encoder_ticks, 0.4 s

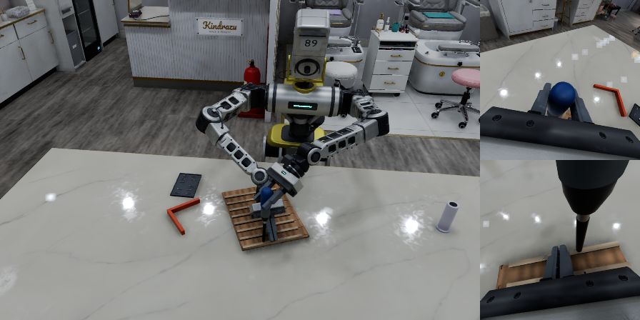R joints 96 27 -119 88 -134 33 -109, 617 -71 32, 68 29 -67, 40 -92 0, 2. L joints 103 7 -105 64 -84 26 14, 644 -112 208, 57 -63 -53, -74 -67 0, 34. Torso joints 285. Base. Camera 1492 -57 940, -82 -12 -57, -15 99 0
3135,2357,698,3049,522,2421,804,2,3222,2128,851,2772,1094,2349,2205,34,285,0,0,2048

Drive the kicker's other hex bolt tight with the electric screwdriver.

3132,2354,694,3045,528,2420,800,6,3222,2124,849,2769,1092,2349,2208,0,285,0,0,2048
